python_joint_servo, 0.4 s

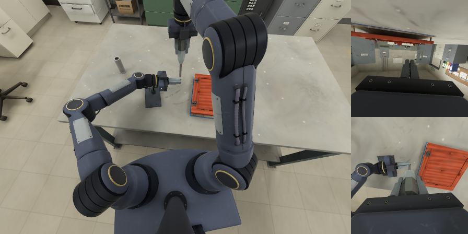R joints -38 44 -41 57 7 89 6, 559 -120 294, 1 0 -100, -1 -100 0, 34. L joints 26 89 62 74 -7 40 84, 559 -114 96, -2 -98 -18, 100 -2 0, 2. Torso joints 453. Base. Camera 37 -9 687, 45 -7 -89, -16 -99 0
right.servo_j([-0.666, 0.765, -0.718, 0.996, 0.125, 1.551, 0.104])
right.gripper.move(0.034)
left.servo_j([0.446, 1.554, 1.079, 1.284, -0.116, 0.698, 1.465])
left.gripper.move(0.002)
torso.move(0.453)
base.move(0.000, 0.000, 0.000)

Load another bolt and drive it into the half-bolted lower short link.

right.servo_j([-0.666, 0.758, -0.716, 1.075, 0.120, 1.478, 0.095])
right.gripper.move(0.001)
left.gripper.move(0.000)
